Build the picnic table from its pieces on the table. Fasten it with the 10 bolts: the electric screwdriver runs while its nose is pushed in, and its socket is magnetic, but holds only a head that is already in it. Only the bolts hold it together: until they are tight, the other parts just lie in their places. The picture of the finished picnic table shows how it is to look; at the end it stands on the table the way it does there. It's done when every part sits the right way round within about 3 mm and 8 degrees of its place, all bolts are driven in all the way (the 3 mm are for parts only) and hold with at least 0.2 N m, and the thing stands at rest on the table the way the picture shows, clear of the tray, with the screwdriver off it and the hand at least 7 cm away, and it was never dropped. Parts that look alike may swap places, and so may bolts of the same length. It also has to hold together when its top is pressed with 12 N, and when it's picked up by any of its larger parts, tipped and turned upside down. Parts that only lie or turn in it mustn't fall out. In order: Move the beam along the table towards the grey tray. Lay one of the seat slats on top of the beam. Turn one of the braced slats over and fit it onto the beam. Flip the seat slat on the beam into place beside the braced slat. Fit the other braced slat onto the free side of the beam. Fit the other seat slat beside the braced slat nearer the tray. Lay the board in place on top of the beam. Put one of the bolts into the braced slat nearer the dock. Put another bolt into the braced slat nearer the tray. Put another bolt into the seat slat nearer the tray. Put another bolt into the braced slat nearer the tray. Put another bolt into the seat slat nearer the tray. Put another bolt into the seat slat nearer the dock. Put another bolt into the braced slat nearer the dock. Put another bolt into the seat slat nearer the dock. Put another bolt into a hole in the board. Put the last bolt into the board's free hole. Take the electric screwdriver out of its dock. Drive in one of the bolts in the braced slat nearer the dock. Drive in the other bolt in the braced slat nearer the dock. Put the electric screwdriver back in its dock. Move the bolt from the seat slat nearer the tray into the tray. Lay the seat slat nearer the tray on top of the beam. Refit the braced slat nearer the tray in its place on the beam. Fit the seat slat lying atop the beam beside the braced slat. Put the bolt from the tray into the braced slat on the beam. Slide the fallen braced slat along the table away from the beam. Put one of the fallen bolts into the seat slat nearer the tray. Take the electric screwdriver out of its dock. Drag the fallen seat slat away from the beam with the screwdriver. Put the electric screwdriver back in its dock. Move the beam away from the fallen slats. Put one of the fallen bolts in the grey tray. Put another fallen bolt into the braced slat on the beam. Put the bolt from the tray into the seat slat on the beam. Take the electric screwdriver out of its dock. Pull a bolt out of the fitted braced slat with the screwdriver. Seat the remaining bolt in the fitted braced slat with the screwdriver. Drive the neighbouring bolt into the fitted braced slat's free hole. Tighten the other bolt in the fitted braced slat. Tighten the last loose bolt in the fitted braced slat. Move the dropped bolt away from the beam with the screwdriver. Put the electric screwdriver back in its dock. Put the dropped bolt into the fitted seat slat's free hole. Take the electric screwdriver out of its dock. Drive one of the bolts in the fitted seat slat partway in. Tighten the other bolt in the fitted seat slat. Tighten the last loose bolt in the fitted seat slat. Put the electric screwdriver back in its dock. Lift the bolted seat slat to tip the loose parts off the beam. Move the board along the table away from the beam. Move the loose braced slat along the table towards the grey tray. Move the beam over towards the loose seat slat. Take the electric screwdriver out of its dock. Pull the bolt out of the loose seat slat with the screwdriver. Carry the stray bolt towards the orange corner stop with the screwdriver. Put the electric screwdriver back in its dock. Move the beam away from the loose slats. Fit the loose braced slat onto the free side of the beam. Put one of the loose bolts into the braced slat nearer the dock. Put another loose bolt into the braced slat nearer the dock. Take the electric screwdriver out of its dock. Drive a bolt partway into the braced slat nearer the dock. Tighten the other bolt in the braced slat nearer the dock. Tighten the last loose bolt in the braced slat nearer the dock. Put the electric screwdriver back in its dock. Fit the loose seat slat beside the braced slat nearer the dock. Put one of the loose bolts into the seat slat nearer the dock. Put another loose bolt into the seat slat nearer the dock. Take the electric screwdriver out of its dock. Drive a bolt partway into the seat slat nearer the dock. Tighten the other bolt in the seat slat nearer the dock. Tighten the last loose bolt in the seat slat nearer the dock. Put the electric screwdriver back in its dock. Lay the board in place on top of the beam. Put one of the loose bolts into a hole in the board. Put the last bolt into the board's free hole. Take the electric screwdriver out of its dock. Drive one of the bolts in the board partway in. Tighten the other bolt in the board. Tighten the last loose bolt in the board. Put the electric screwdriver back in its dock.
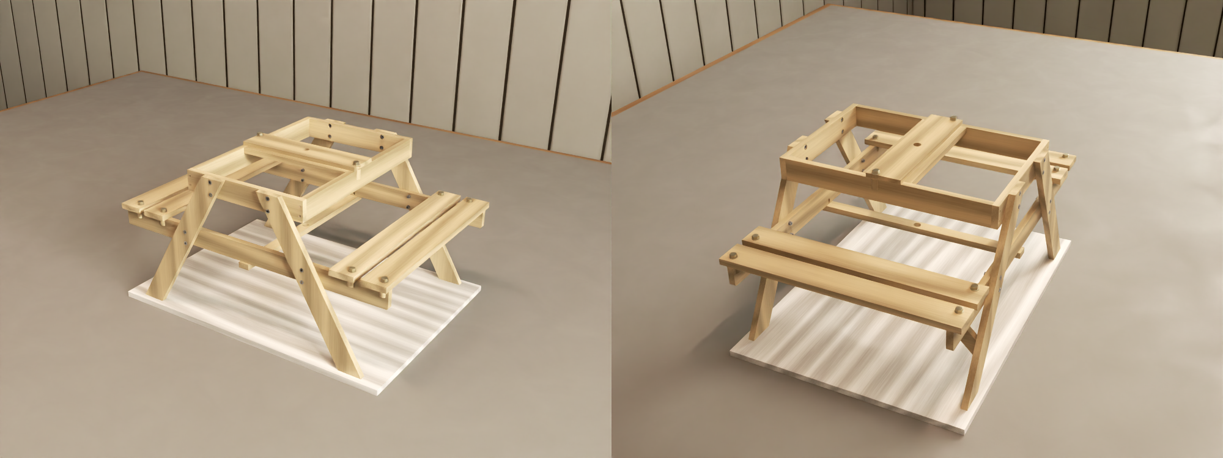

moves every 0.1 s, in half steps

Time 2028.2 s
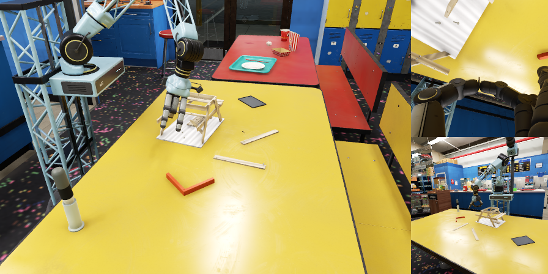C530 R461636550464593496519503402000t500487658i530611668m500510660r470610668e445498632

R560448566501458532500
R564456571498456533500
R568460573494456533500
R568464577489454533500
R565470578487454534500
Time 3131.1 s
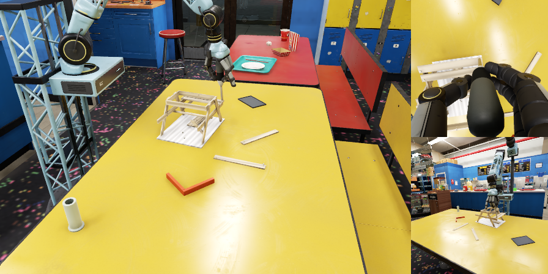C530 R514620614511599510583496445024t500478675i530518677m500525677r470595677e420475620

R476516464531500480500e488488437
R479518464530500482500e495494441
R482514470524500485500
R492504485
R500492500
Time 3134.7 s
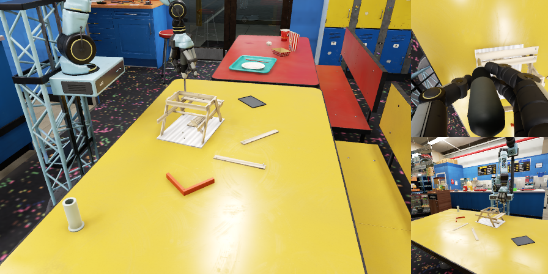C530 R470617634504600498585496447024t500478675i530518678m500525678r470595677e389463627

hold
hold
hold
hold
hold
Ri500481492
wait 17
R501498498
R503500499
hold
hold
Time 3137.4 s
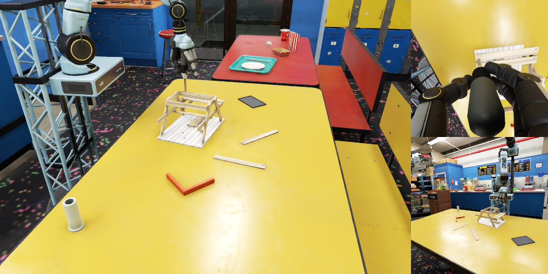C530 R470617634504600498585496447024t500478675i530518678m500525678r470595677e389463628

hold
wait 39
R500500500
hold
R500502500
hold
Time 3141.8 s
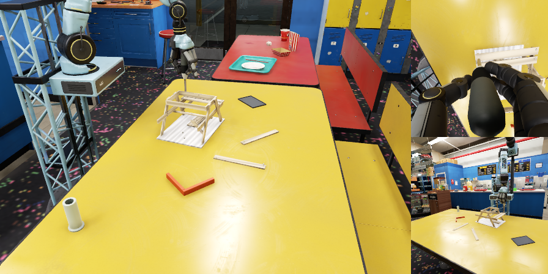C530 R470617634504600498585496447024t500478675i530518678m500525678r470595677e390463628

R499502502500506500500
R499502502500520500500
R496502503500530500500
R496502503500536500500
R498502504500538500500
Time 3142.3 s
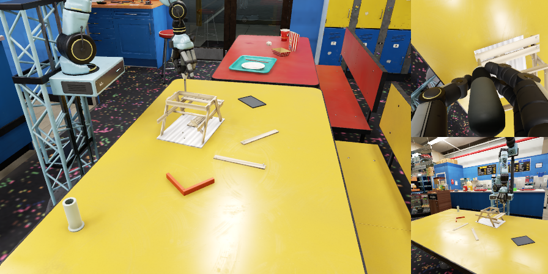C530 R470617635504600498573496431024t500478675i530518678m500525677r470595677e389463629

R498502504500538500500
R498502504499536502500
R498502504499536502500e501506523
R498502504500528500500
R499500502500500500500
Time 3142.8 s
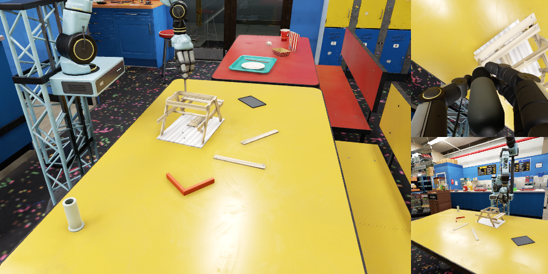C530 R469618636502600497547496412024t500478675i530518678m500525677r470595677e389464633

R500498496500474500500
R501498494500464500500
R500498496500464500500
R500498496500464500500
R502498496500464500500
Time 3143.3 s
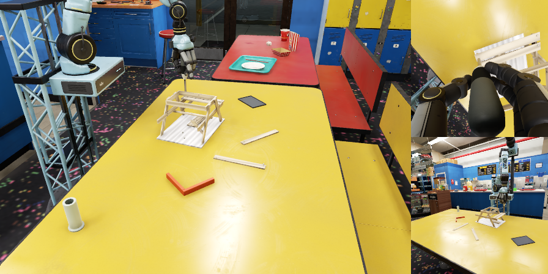C530 R470618635503600497573496432024t500478675i530518678m500525678r470595677e390463631

R502498496500462500500
R502498496500464500500
R502500496500464500500
R502500496500464500500
R503500499500464500500
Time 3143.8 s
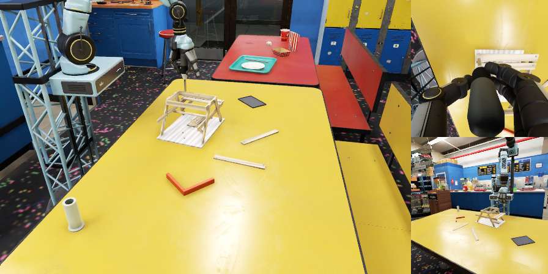C530 R470618634504600499592496461024t500478675i530518678m500525678r470595677e390463628

R503500499500464500500
R504500497500464500500
R504500497500464500500
R504500497500464500500
R501500498500472500500
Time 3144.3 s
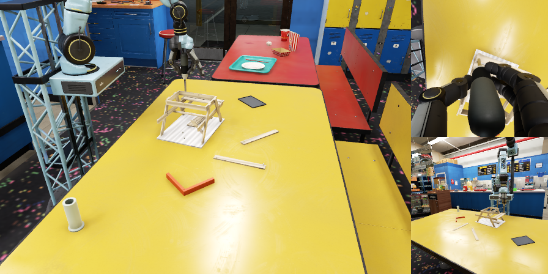C530 R471618633504600500600496494024t500478675i530518678m500525678r470595677e391463625

R500500500500500500500
R497500501500526500500
R497500501500536500500
R497500501500538500500
R497500501500538500500
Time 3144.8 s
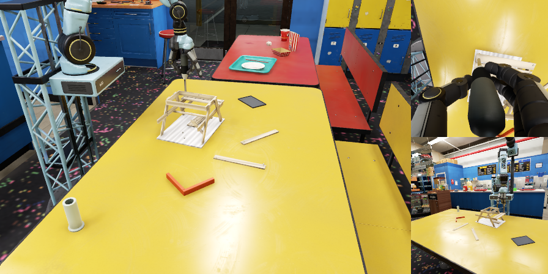C530 R471618634504600499595496470024t500478675i530518678m500525678r470595677e391463626

R496500503500536500500
R496500503500536500500
R497500501500532500500
R499500502500518500500
hold
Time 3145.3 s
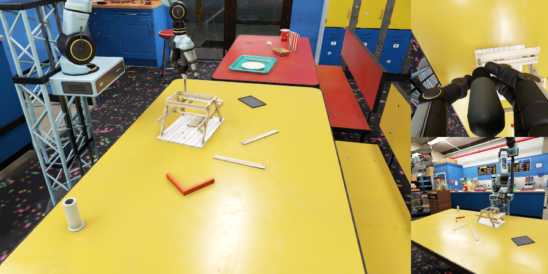C530 R470618634504600498584496447024t500478675i530518678m500525677r470595677e390463628

hold
hold
hold
hold
hold
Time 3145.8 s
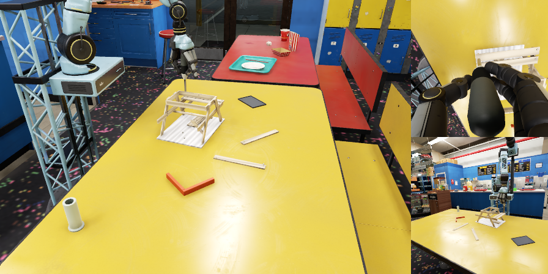C530 R470618634504600498585496447024t500478675i530518678m500525677r470595677e390463628

hold
hold
hold
hold
hold
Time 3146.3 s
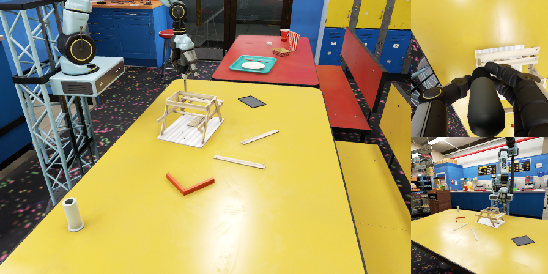C530 R470618634504600498585496447024t500478675i530518678m500525677r470595677e390463628

hold
hold
hold
hold
hold
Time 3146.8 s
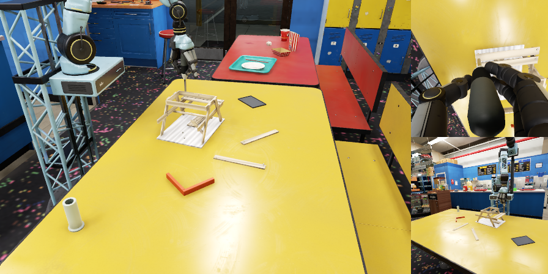C530 R470618634504600498585496447024t500478675i530518678m500525677r470595677e390463628

hold
R500502500
R500504500
hold
R498504499
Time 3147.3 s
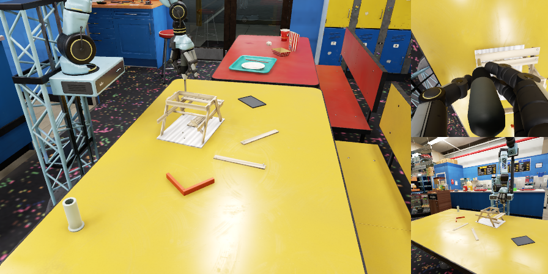C530 R470618634504600498585496447024t500478675i530518678m500525677r470595677e390463628

R498504499
R500504500m500479492
hold
R500506500
hold
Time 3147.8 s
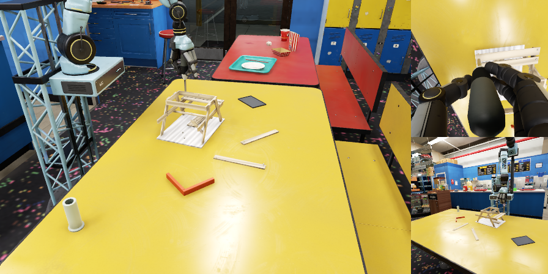C530 R470619634504600498585496447024t500478675i530518678m500525677r470595677e391463628

hold
hold
hold
hold
R500506500
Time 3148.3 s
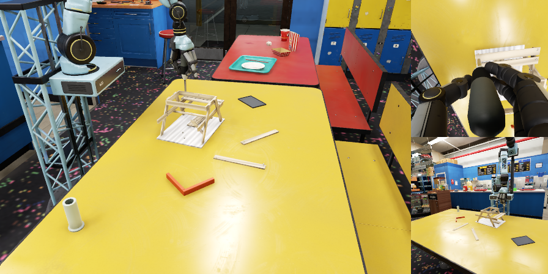C530 R470619634504600498585496447024t500478675i530518678m500525677r470595677e391463628

hold
hold
hold
hold
R498506499
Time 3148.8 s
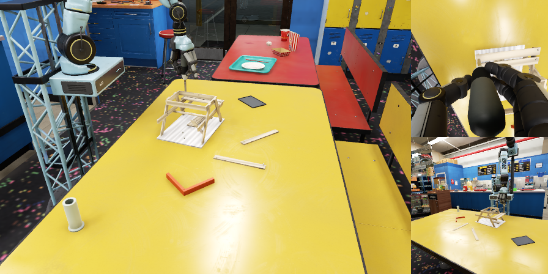C530 R470619634504600498585496447024t500478675i530518678m500525677r470595677e391463628

hold
hold
R500504500
hold
R500506500
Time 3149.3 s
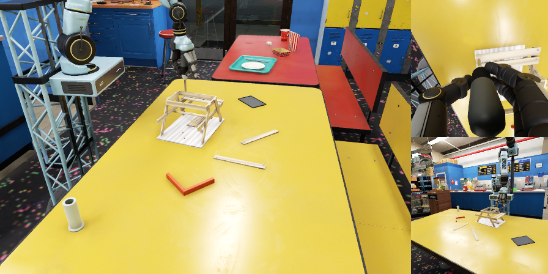C530 R470619634504600498585496447024t500478675i530518677m500525677r470595677e391463628

hold
hold
hold
hold
hold
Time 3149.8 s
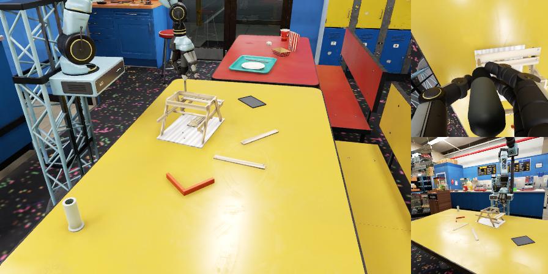C530 R470619634504600498585496447024t500478675i530518678m500525677r470595677e391464629

hold
hold
hold
Re514498469
hold
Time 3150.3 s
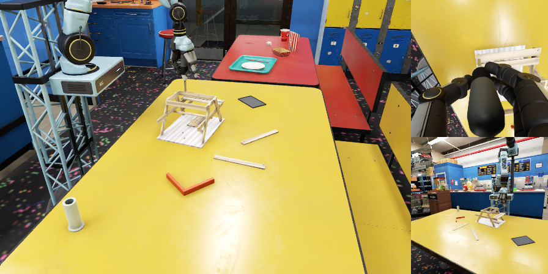C530 R470619634504600498585496447024t500478675i530518677m500525677r470595677e392463627

R501506498
hold
hold
hold
hold
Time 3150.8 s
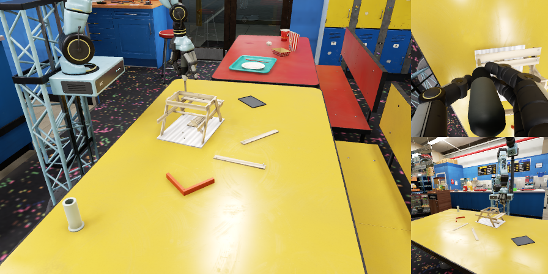C530 R470620634504600498585496447024t500478675i530518677m500525677r470595677e393463625

R498506499
hold
hold
R500504500
hold
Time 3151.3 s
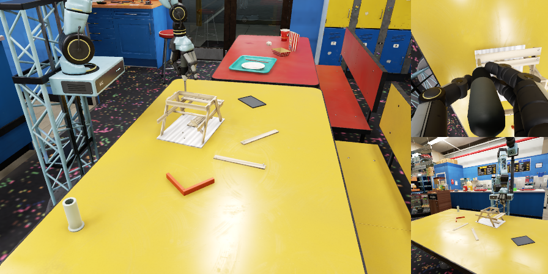C530 R470620634504600498585496447024t500478675i530518677m500525677r470595677e393463624

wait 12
R500500500
R499498493504500500500
R496502478517500498500
R495506463529500497500e502498462
R494508460530500498500
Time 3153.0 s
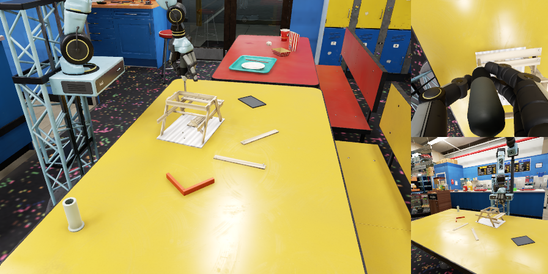C530 R469620630505599510585501447024t500478675i530518677m500525677r470595677e392462619

R495512463529502497500e515504472
R493514462531502496500m500479493e523508478
R493514462531500496500
R496512469524500497500e531510480
R500502484514500499500
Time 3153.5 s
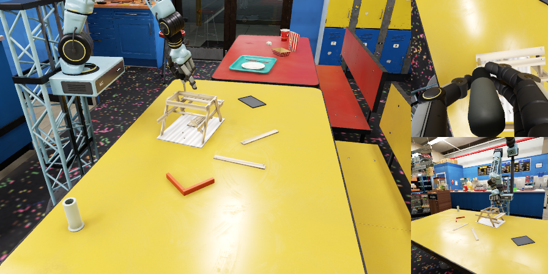C530 R468622622508594534585511448024t500478675i530518677m500525677r470595677e397464612

R500492500503500499500
R500482509493500501500i500480491
R500480509493500501500
R500486504496500500500
hold
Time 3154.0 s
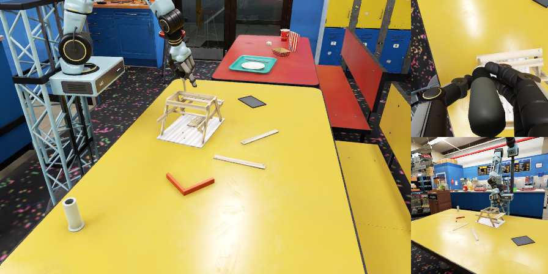C530 R469619623508594534585511448024t500478675i530518678m500525678r470595677e394462613

hold
hold
hold
hold
R500498500
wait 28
R499490497
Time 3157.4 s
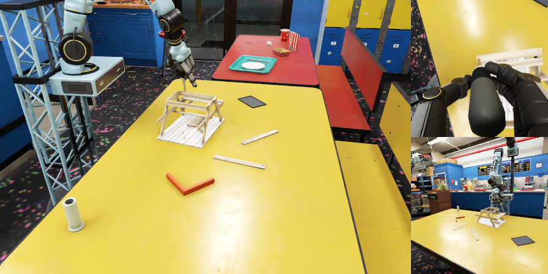C530 R469619623508594534585511448024t500478675i530518678m500525678r470595677e394462613

R499480493
R500460482497500501500
R502440471495498502500
R506426460493498501500
R512424448491498500500
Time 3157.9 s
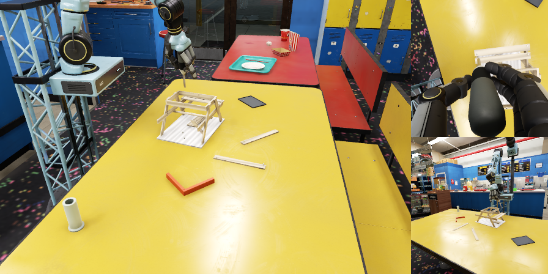C530 R469607617508595530585510448024t500478675i530518678m500525678r470595677e384460611

R515434433488498501500
R515450422486498501500
R515466413484496500500
R516480406483496502500
R515494404483496502500
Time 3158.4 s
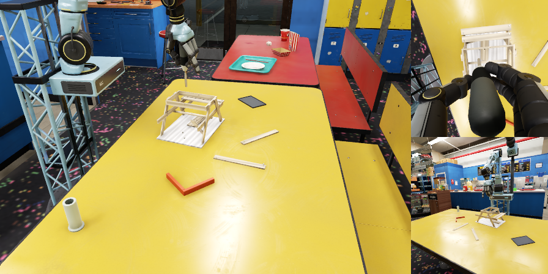C530 R473596593506598517586503450024t500478675i530518678m500525678r470595677e379459608

R514508406483496502500
R512520409484498500500
R511534415484498500500
R509550423484496500500
R509566432487496500500
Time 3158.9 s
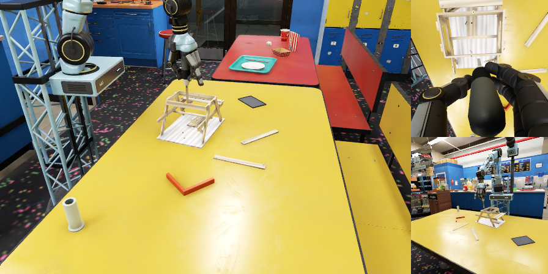C530 R476603572505600505588498452024t500478675i530518678m500525678r470595677e392462607

R508574447488498501500
R506574460491500500500
R504566475
R501554485
R501536494498498499500
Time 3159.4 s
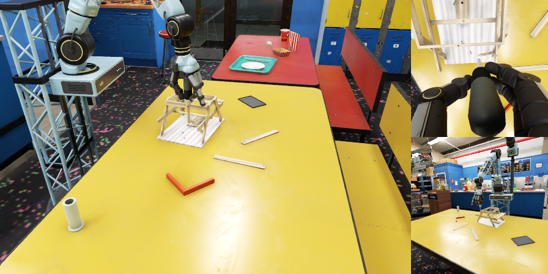C530 R477623562504600499588496453024t500478675i530518678m500525678r470595677e408468605

R499520497
R500508500498500499500
R500502500
hold
hold
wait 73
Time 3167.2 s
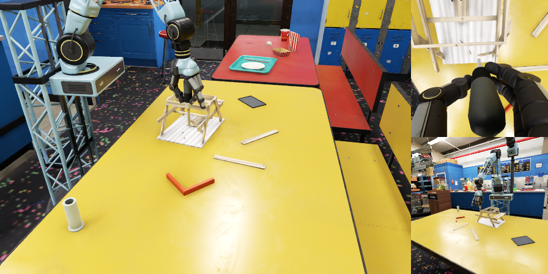C530 R477625561504600498588495453024t500478675i530518678m500525678r470595677e411469605

R500490500
R499478497
R507466495500498500500
R519458490500492500500
R538462480500486500500
